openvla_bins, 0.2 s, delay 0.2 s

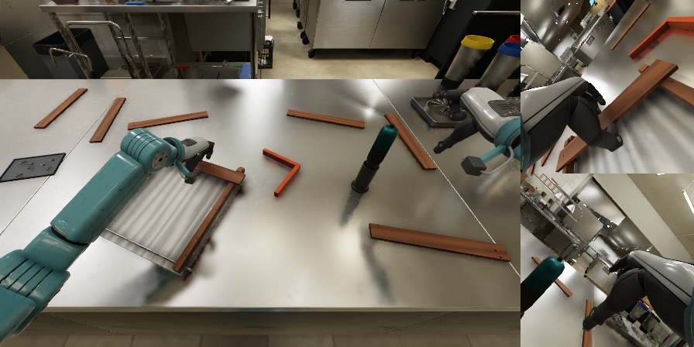R 380 -111 469, 0 4 100, 0 -100 4, 72, tips 15 -12 123, 15 105 124, 6 44 75. L -164 -21 641, 1 52 85, -39 79 -48, 27, tips 16 -18 107, 16 -75 108, 6 -44 74. Base. Head 0 48. Camera 496, 0 -67 -74

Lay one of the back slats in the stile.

128 128 128 128 128 128 191 128 128 128 128 128 128 128 128 128 127 130 126 128 128 128 79 128 128 128 128 128 128 128 128 128 128 128 128 128 128
